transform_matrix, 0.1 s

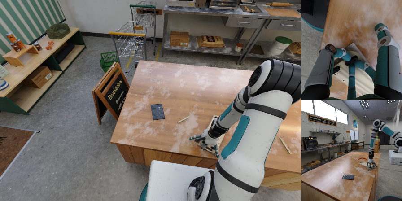R 398 -118 15, 0 0 -100, 88 -48 0, 16, tips 0 -16 132, 89 -29 145, 9 13 132, -9 13 132, -100 -32 140. Base. Camera 17 197 900, 61 9 -78, 15 -99 0
matrix: 0.481 0.876 0.001 0.398 0.876 -0.481 0.000 -0.118 0.001 0.001 -1.000 0.015; gripper: 0.016; thumb: 0.000 -0.016 0.132; index: 0.089 -0.029 0.145; middle: 0.009 0.013 0.132; ring: -0.009 0.013 0.132; little: -0.100 -0.032 0.140
base: 0.000 0.000 0.000

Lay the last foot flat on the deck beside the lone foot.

matrix: 0.481 0.876 0.001 0.398 0.876 -0.481 0.000 -0.118 0.000 0.001 -1.000 0.015; gripper: 0.027; thumb: 0.000 -0.023 0.132; index: 0.104 -0.034 0.136; middle: 0.013 0.017 0.132; ring: -0.013 0.018 0.132; little: -0.107 -0.034 0.135
